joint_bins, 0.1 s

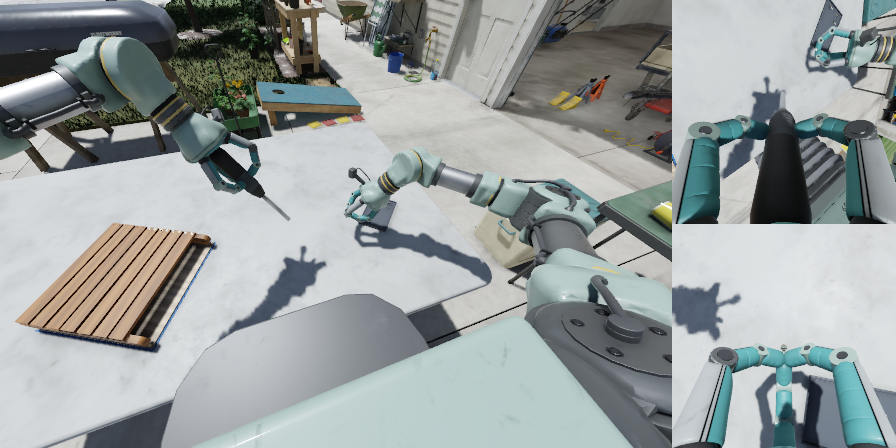R joints 57 55 -66 99 -105 67 -99, 528 -212 828, 21 57 -79, 45 -77 -44, 0, tips 0 -8 133, 7 4 133, -6 4 133. L joints 102 27 -93 80 -83 93 -57, 523 38 1033, -19 -47 -86, 21 -88 43, 28, tips 0 21 132, 19 -15 133, -18 -11 132. Torso joints 323. Base. Head -18 50. Camera 99 -25 1352, 60 -20 -77, -32 -95 0

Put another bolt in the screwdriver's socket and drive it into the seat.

138 126 119 121 117 143 130 0 128 128 128 128 128 128 128 128 128 128 128 128 128 128 128 128 23 128 128 128 128 128 128 128 128 128 128 128 128 128 128 128
